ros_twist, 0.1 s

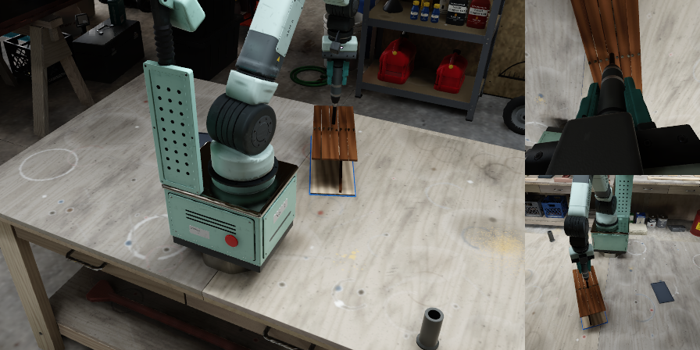R 479 -80 288, 0 0 -100, 38 -92 0, 31. Camera -927 -554 1003, 72 37 -58, 45 -89 -1

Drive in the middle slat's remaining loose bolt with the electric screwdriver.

twist: {linear: {x: -0.021, y: 0.000, z: -0.005}, angular: {x: 0.00, y: 0.00, z: 0.00}}
gripper: {position: 0.000}
